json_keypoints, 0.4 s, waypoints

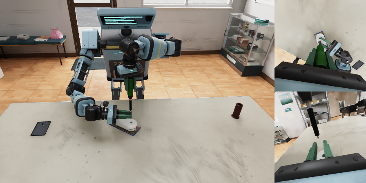R 574 5 108, -1 99 -11, 100 1 -1, 21. L 575 11 285, 1 1 -100, 34 -94 0, 30. Camera 1402 -4 785, -84 5 -54, 6 100 0
{"right": {"points": [575.1, -114.8, 120.7, 553.7, 4.4, 108.1, 594.9, 4.6, 107.8]}, "left": {"points": [573.8, 10.0, 404.9, 583.2, -12.8, 284.8, 566.3, 34.0, 285.0]}}

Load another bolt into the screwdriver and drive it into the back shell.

{"right": {"points": [575.5, -102.3, 129.1, 554.2, 4.8, 75.3, 595.4, 5.1, 75.4]}, "left": {"points": [574.6, 19.8, 373.9, 578.8, 10.6, 254.0, 572.0, 29.6, 253.9]}}
